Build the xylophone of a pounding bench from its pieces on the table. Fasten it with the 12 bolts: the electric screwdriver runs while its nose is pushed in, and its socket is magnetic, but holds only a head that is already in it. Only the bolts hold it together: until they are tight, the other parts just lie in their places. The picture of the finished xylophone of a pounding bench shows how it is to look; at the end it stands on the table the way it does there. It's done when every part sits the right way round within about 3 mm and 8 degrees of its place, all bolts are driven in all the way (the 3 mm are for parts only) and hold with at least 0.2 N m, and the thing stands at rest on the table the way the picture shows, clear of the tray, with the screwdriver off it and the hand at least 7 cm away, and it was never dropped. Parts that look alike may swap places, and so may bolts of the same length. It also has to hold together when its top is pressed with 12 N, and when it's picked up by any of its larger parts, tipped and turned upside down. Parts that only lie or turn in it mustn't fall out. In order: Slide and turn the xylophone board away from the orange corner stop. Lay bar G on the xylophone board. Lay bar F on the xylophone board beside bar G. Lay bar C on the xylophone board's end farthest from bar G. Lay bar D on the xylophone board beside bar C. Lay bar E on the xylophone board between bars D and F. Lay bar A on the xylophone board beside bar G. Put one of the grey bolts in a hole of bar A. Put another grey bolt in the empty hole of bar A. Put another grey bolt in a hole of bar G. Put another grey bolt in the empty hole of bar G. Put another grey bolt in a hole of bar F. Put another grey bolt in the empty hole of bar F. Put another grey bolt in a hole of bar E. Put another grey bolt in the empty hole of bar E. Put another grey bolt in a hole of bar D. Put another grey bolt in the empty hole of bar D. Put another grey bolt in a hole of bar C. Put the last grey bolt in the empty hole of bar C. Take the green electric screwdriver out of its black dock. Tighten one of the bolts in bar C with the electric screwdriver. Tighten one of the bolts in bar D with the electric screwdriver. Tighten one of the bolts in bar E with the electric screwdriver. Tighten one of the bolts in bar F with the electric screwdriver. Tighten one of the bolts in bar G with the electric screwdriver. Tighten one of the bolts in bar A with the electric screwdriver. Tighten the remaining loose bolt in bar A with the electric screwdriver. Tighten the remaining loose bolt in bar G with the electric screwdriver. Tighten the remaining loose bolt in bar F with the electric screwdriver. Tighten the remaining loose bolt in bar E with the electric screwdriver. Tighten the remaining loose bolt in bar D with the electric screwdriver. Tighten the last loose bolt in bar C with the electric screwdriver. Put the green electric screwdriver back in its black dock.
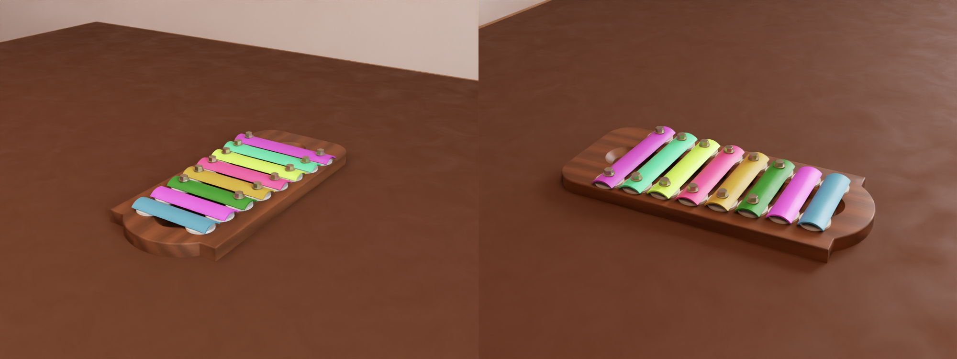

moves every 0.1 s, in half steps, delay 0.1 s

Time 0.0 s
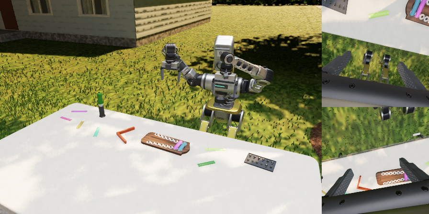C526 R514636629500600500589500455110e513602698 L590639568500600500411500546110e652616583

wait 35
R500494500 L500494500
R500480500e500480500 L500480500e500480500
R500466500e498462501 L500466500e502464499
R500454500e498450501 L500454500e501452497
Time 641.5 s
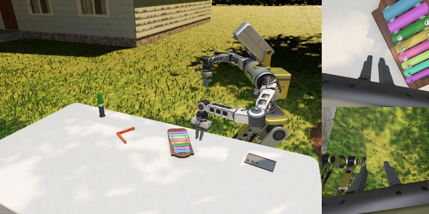C526 R590677710499600500475500597040e649628752 L558702546495600501422495562016e622642503

L585500443527496480500
L585500445525496483500
L587504447523494483500
L587504445523494481500
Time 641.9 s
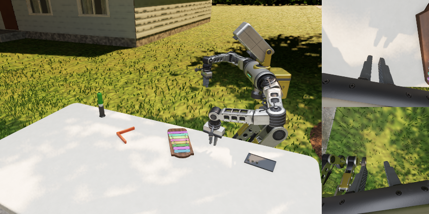C526 R590677710499600500475500597040e649628751 L577703534508598520419495559016e640633495

L589504445525496481500
L589500447525496483500
L587498449523496481500
L587496447523498481500e540474500
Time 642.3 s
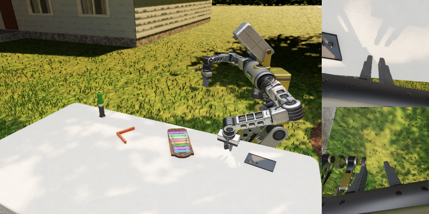C526 R590677710499600500475500597040e649628751 L597703522519590538416495555016e653624493

L587496445523498481500
L587500447523496481500
L583504451523496481500
L574504458519498483500
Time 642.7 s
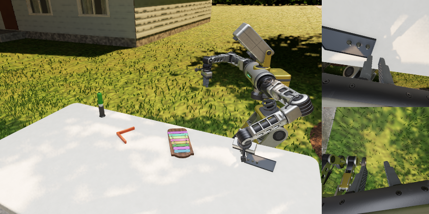C526 R590677710499600500475500597040e649629751 L616703510530579554414498552016e659620493

L558504469513500487500
L533512482508500494500
L514520491
L504520498
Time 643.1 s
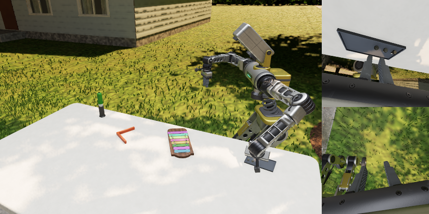C526 R590677710499600500475500597040e649629751 L627705504535571561414499551016e658620493

L500514500
hold
hold
hold
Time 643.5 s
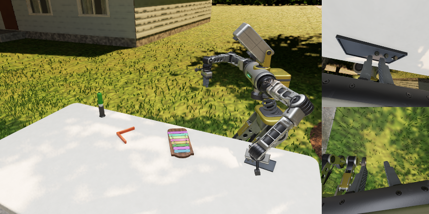C526 R590677710499600500475500597040e649629751 L627707504536571561414500551016e657621493

L500500500
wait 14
L500502500
L500508500
L500512500
L500510500
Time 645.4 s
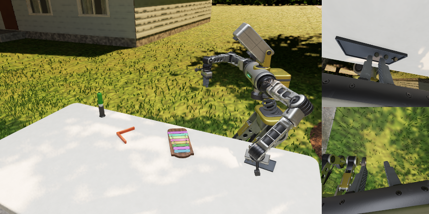C526 R590677710499600500475500597040e649629751 L627709504536571561414500551016e657622493

L500510500
L502508502
L502506502
hold
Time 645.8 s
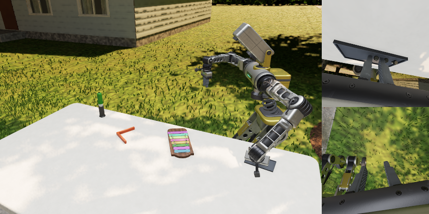C526 R590677710499600500475500597040e649629751 L627710504536571561414500551016e656623493

hold
L500500498500500498497
L500500500500500498497
hold
